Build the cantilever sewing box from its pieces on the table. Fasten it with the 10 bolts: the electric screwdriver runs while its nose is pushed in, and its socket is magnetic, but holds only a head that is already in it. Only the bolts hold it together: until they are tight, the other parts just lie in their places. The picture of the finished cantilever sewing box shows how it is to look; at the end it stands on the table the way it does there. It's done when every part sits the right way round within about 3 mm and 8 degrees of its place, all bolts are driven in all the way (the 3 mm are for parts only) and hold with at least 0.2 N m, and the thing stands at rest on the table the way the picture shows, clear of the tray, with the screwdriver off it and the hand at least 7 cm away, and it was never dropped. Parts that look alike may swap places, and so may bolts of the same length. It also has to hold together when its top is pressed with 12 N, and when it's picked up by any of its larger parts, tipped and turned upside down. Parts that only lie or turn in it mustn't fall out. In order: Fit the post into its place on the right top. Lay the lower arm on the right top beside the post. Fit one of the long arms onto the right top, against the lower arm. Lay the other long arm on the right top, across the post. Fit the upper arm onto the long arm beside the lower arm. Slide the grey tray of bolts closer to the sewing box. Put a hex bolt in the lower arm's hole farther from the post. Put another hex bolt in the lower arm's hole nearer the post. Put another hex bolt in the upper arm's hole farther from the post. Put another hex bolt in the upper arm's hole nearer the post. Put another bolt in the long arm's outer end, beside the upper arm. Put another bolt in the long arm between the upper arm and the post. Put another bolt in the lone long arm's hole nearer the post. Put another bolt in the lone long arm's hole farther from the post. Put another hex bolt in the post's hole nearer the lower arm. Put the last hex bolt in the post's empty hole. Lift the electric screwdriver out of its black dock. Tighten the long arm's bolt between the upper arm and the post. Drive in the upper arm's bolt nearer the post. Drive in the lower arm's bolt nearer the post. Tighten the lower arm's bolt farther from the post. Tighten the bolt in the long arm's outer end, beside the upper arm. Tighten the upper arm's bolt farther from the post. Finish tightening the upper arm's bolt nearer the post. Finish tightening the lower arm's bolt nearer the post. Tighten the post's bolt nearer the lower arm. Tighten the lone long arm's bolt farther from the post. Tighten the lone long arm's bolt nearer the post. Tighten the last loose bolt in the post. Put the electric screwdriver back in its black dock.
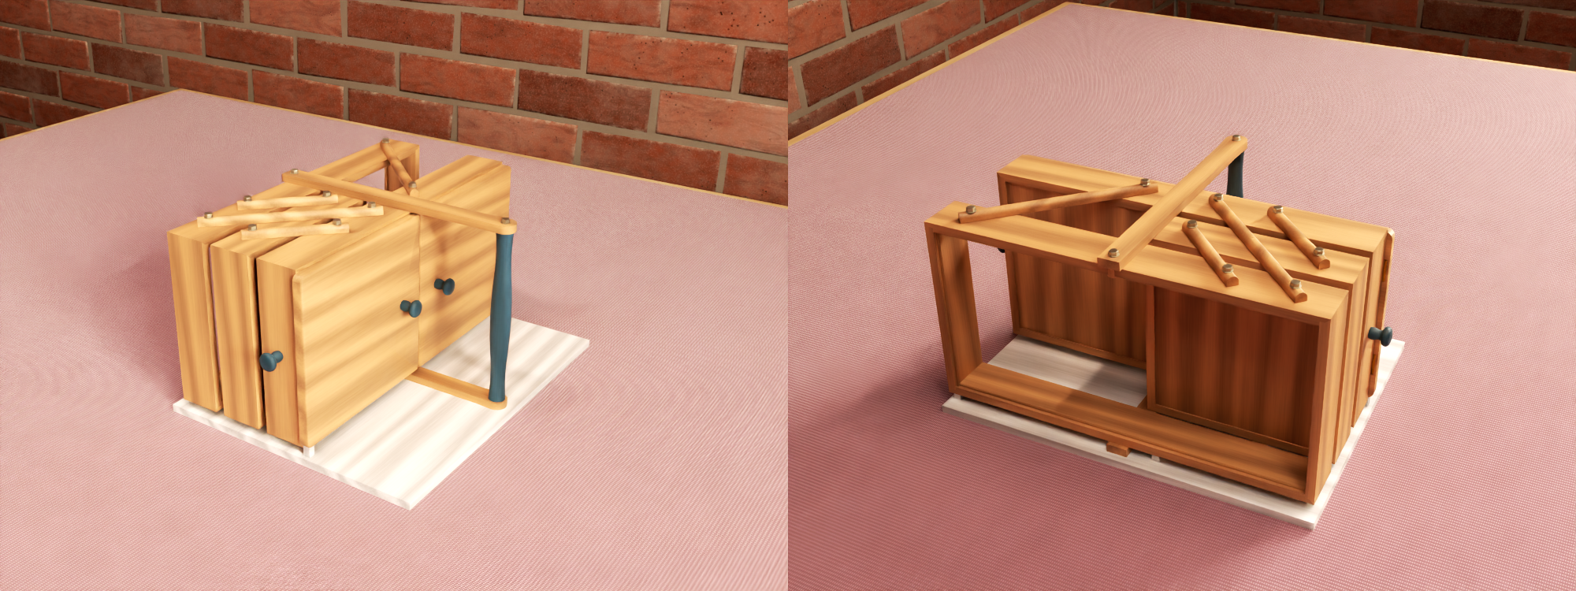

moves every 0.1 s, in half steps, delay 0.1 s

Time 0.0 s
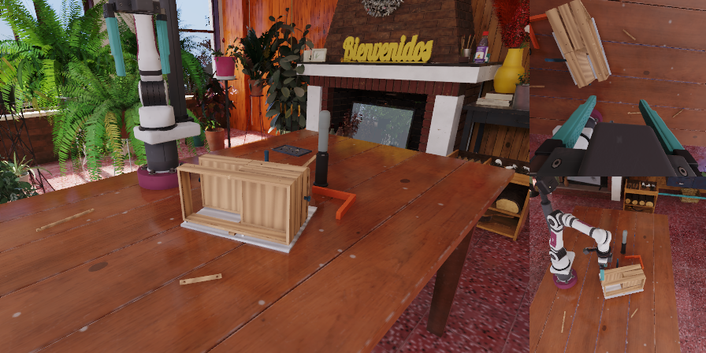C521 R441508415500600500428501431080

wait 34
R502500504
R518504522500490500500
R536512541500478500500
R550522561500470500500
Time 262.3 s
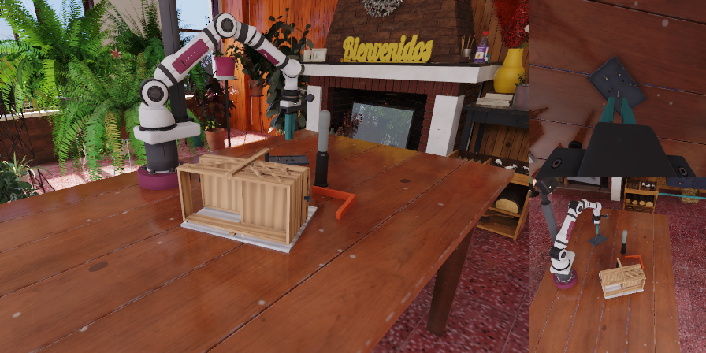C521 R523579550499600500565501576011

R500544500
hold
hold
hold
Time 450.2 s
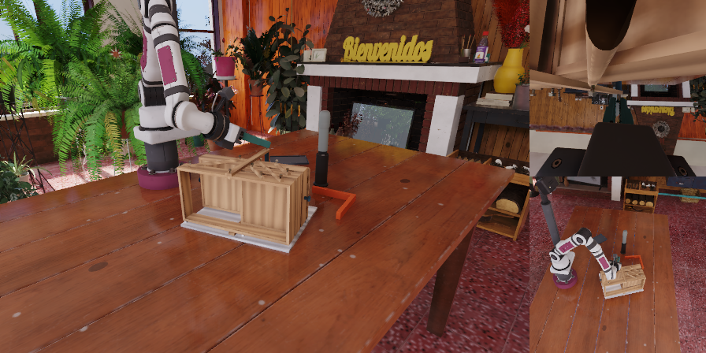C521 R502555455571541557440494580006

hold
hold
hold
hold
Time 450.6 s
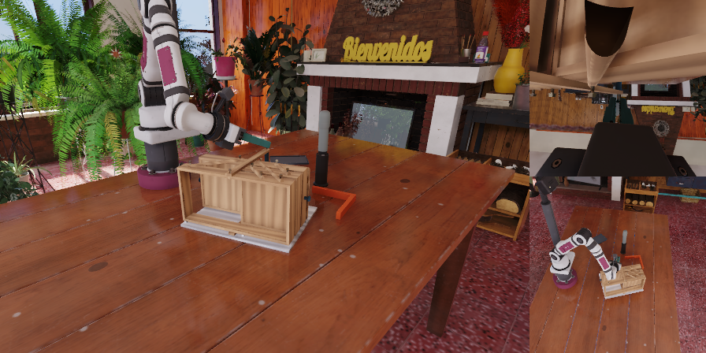C521 R502555455572541557440493580006

R499502502
R497498501
hold
R500504500
hold
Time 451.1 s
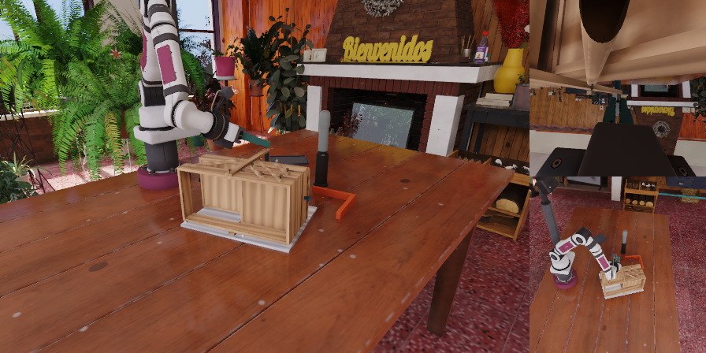C521 R502555455571541556440494580006

R500504500
hold
hold
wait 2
R500504500
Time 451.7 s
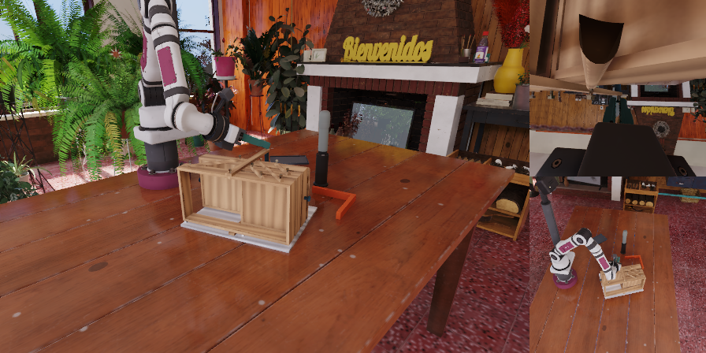C521 R502555455571541556440493580006

R501506498
hold
R500502500500500500514
R500500500500500500508
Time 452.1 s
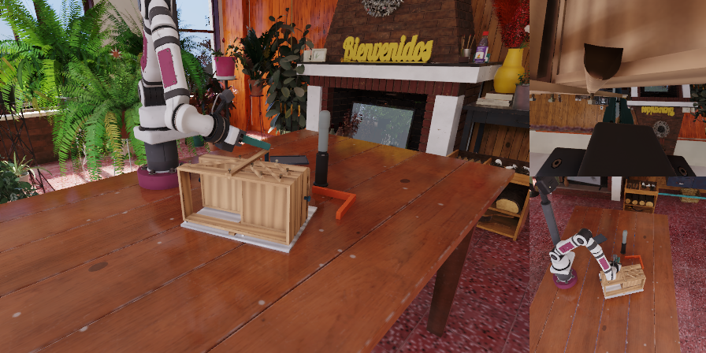C521 R502556455571541557440493580006

hold
hold
hold
hold
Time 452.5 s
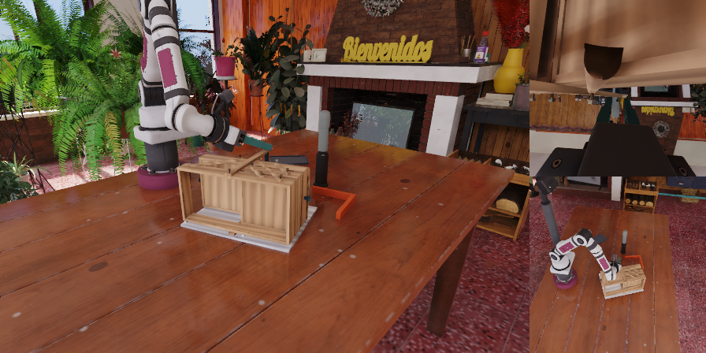C521 R502556455571541557440493580018

hold
hold
R500498500
R495490497
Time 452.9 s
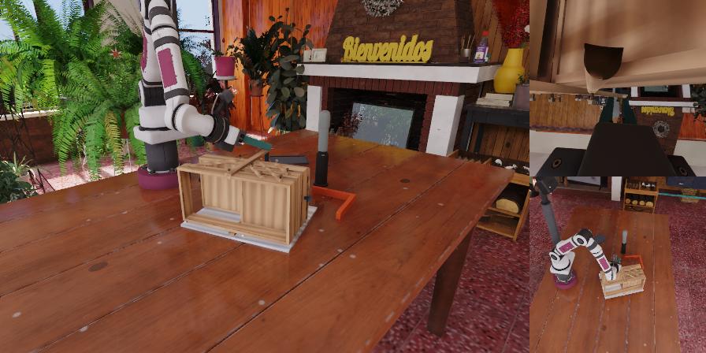C521 R502556455571541557440493580014

R489484491
R478480483
R467482477
R462484474
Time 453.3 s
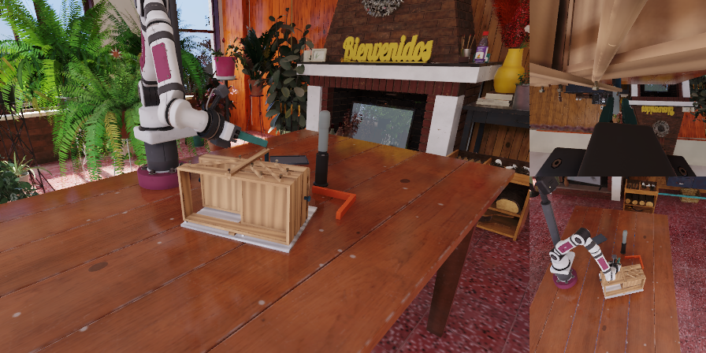C521 R498553452571541556440493580014

R465488476500500500500
R480494486
hold
hold
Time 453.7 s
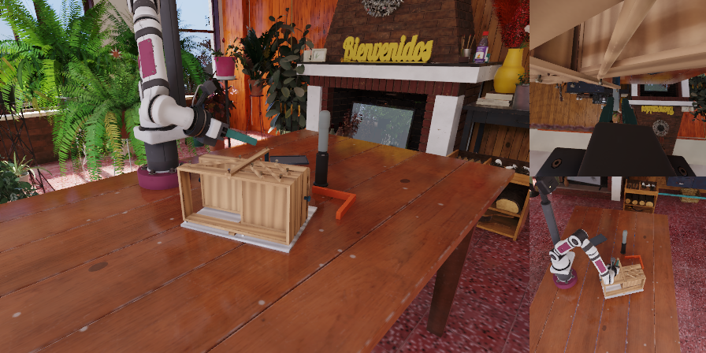C521 R493551448572541556441494580014

hold
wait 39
R500498500
R491486511498498503500
R479472529494496506500
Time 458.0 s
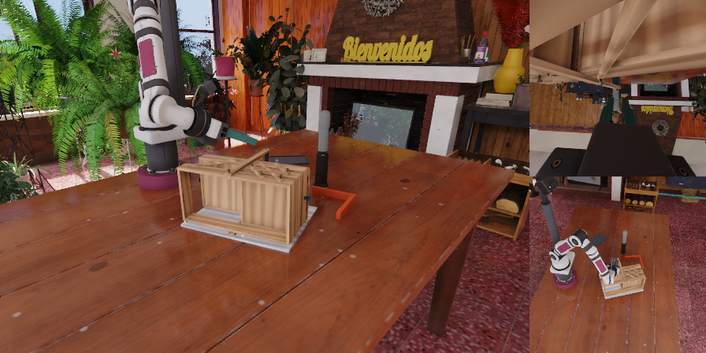C521 R493551448572541556441493580014

R480468544488490514500
R490476550483484522540
R508488555474478529540
R522498558466472536540
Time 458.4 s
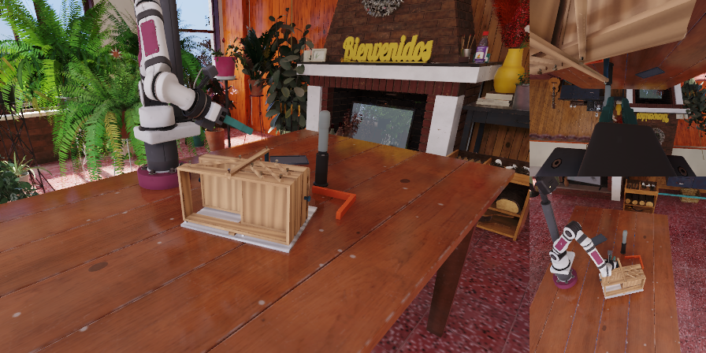C521 R490545456564553556437494577014

R531508559459468539528
R539514557455468539500
R545518555451468537500
R550520554449468533500
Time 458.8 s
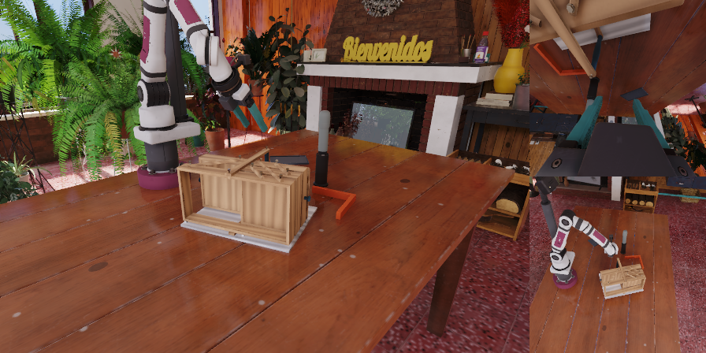C521 R495547468534581548423495563056

R556522555446466529500
R561524555444466526500
R564524557444468521500
R567524561443468518500
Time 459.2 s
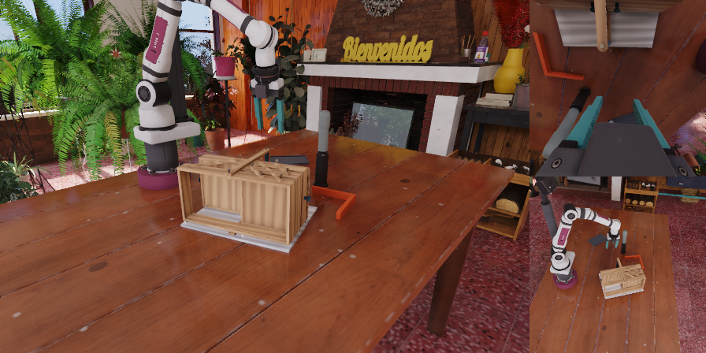C521 R506551480504598517411496545056

R568524562443468516500
R568524562445470512500
R571524561447470509500
R575522563449472505500
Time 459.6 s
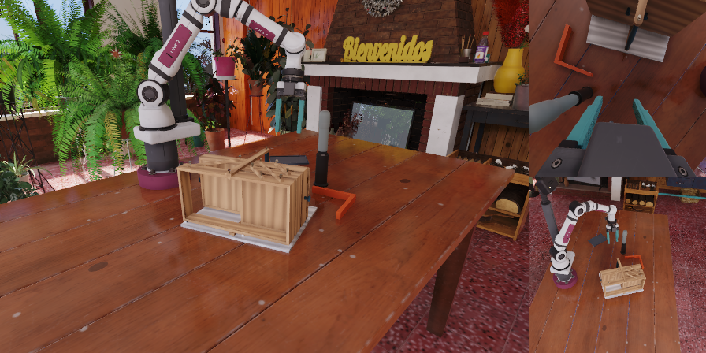C521 R520556492492597476403498525056

R576518557452474503500
R574516549460478502500
R572514532470482499500
R569512516480488498500
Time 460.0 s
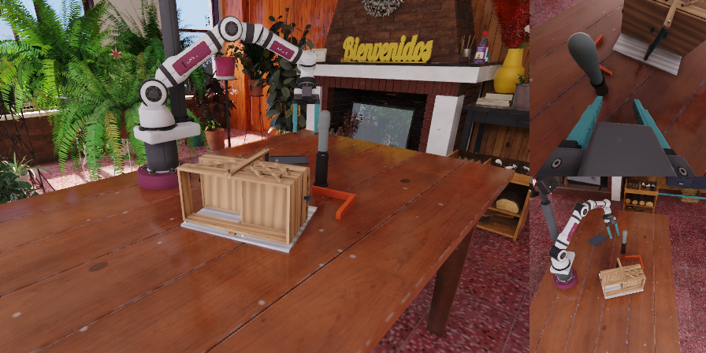C521 R535560504495583444400499508056

R550508505488492498500
R523506499
R507502499
hold
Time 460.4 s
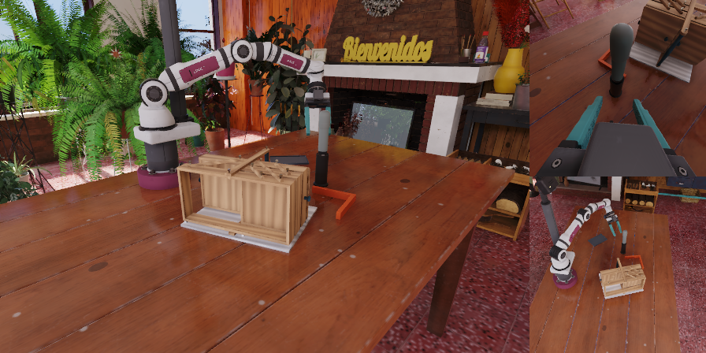C521 R545561506499577436400500502056

hold
hold
hold
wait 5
R500504488500500500488
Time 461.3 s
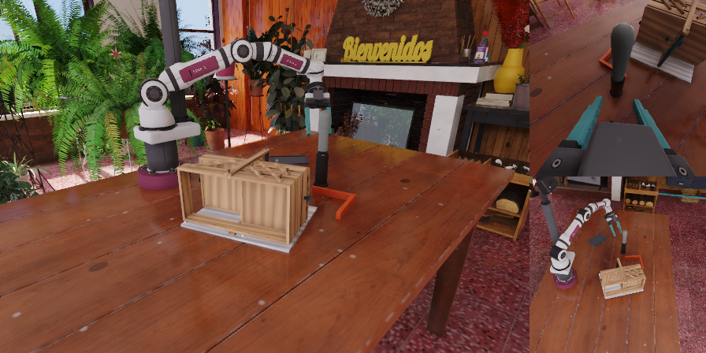C521 R545561506500577436400501501056

R500508468
R501510445
R502512432
R502514432
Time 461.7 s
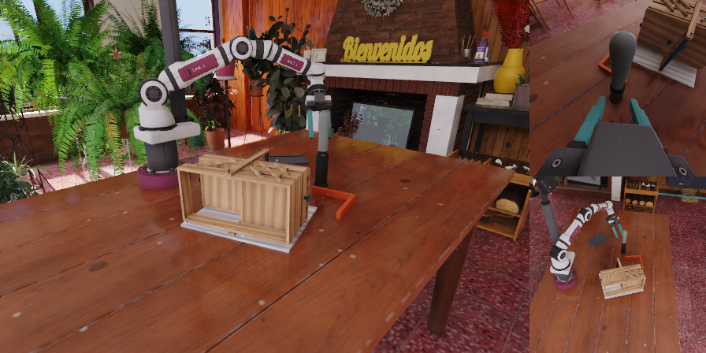C521 R545563498500577436400501501044

R500510443
R500506456
R499504469
R499502481
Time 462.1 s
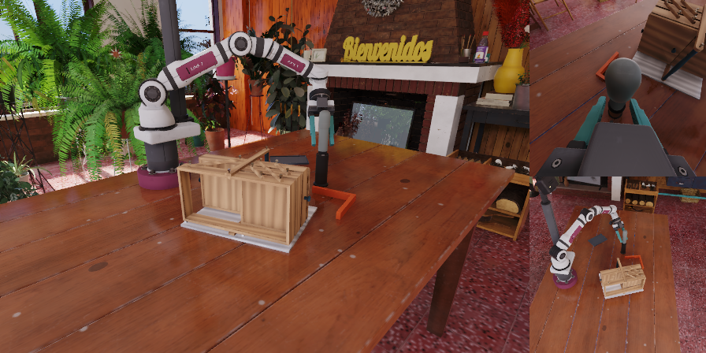C521 R545565487499577436400501501044

hold
R501500498
R502500501500500500460
R500500500500500500460
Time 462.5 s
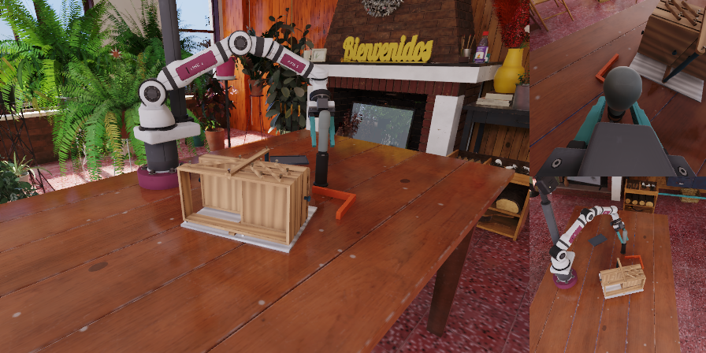C521 R545565485500577436400501501044

R500500500500500500460
R500500500500500500460
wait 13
R500496500
R500482500
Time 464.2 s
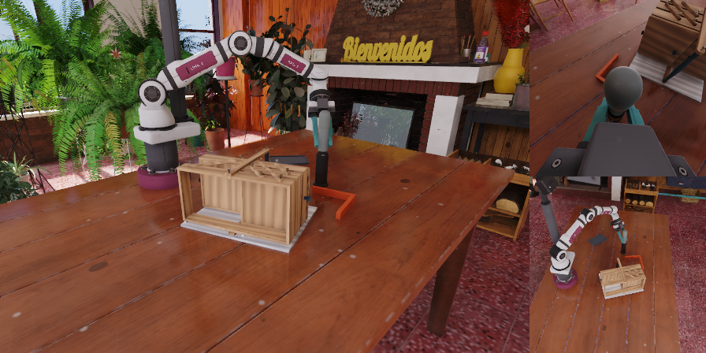C521 R545565485500577436400501502030

R501464498
R502438501
R502418501
R502404501
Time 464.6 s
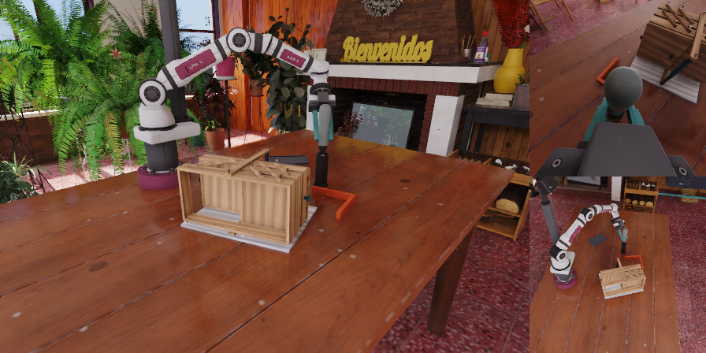C521 R545559485500577436400501501029

R498398496
R489404487500504500500
R478416474500508500500
R460436452497512501500
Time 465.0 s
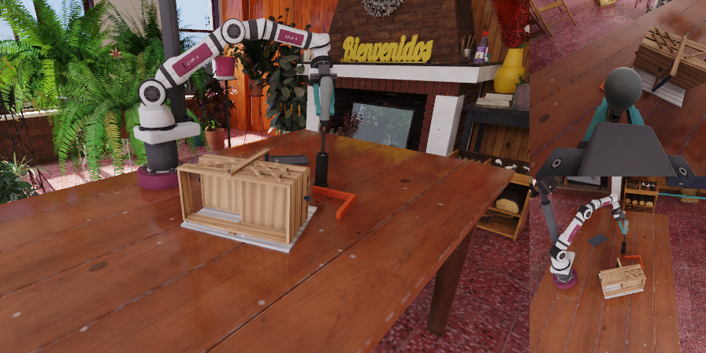C521 R545539484500577437400501502029

R446452433497516501500
R437464425499520502500
R435468424499522502500
R434472421499522502500
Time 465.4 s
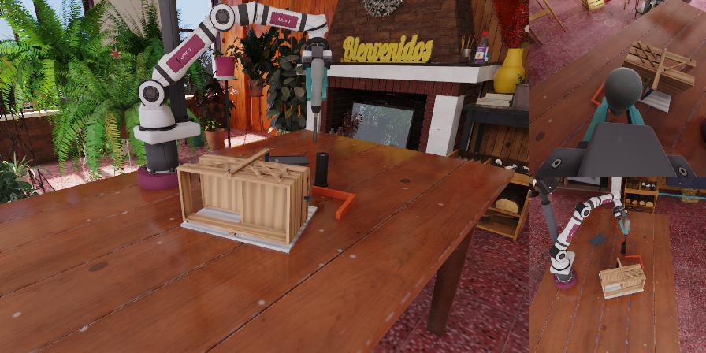C521 R535528472493577437401501512029

R434476421499522502500
R433478423499522502500
R432480425497522501500
R431484424497522501500
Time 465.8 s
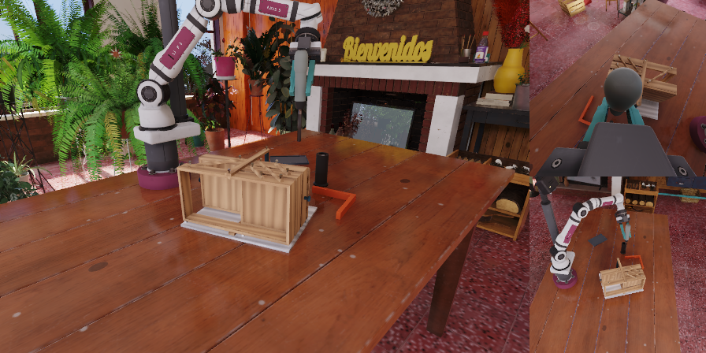C521 R521523456484577439404501527029

R432486422499522502500
R433488423499522502500
R434490426499520502500
R443496435499518502500
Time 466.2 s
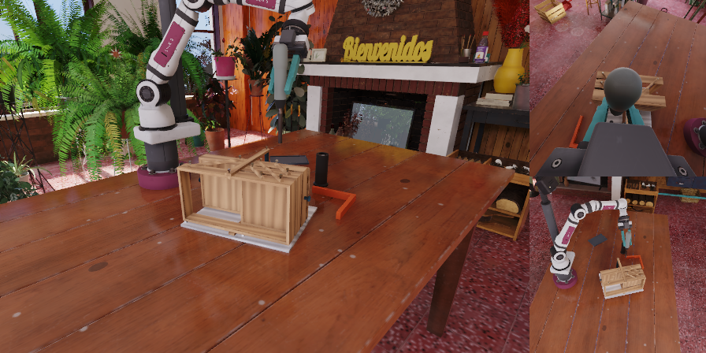C521 R507520440474577442409501541029

R453502448499514502500
R468508463499510502500
R481512477498506499500
R493510489
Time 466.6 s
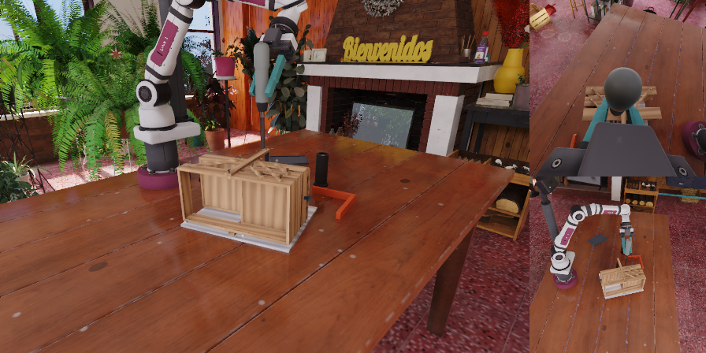C521 R497520429468577445414500550029

hold
hold
hold
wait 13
R500502500
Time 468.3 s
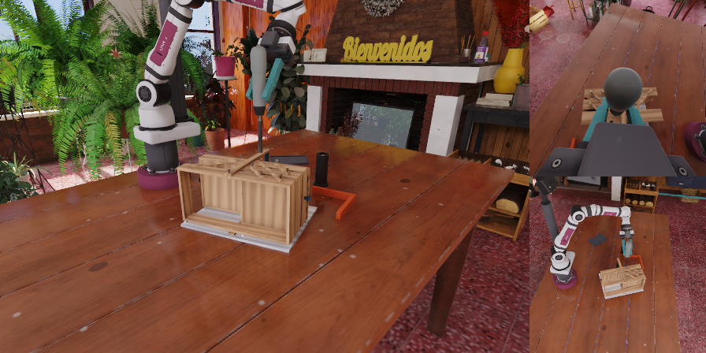C521 R497522427468577445414501551029

R502508501
R502512501
R501512503
R499510502
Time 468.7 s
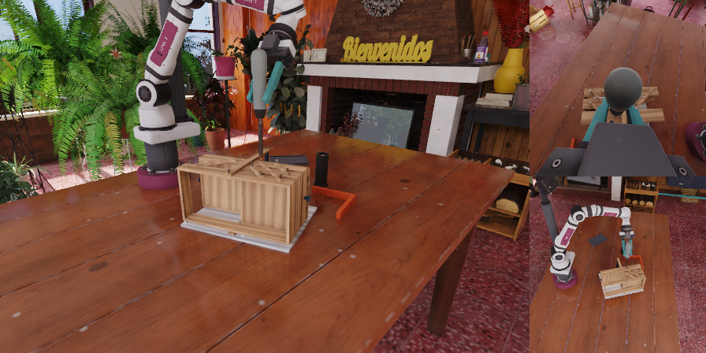C521 R497524427468577445414501551029

R500508500
R502506501
hold
R500500500
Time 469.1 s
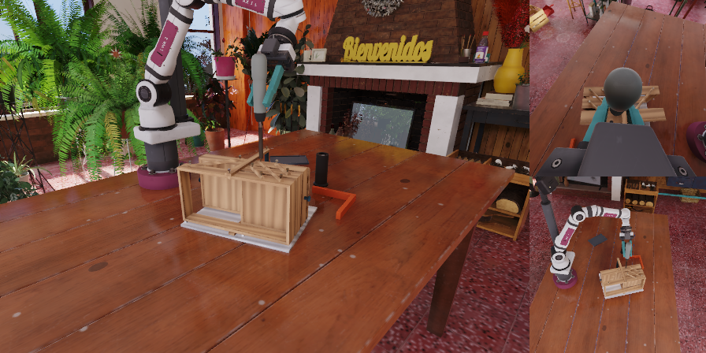C521 R497525428468577445414501551029

R498500499
R498500499
hold
hold
